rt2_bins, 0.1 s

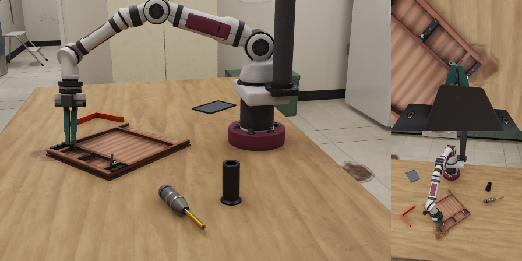R 550 -16 796, 7 22 -97, 98 -18 3, 5. Camera 360 1285 1254, -13 -94 -33, -99 14 -2

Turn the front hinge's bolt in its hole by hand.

0 128 128 128 127 128 129 255
